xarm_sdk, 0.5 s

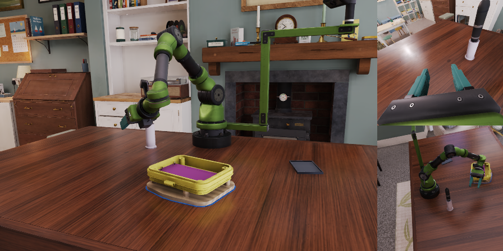R 347 -174 147, -46 -75 -48, -85 53 -1, 54. Camera 1210 401 343, -90 -38 -20, -38 92 -2
arm.set_servo_cartesian([347.4, -173.7, 146.6, -179.1, -61.4, -122.7])
arm.set_gripper_position(492)

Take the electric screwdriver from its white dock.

arm.set_servo_cartesian([237.6, -191.4, 174.3, -179.5, -60.4, -129.4])
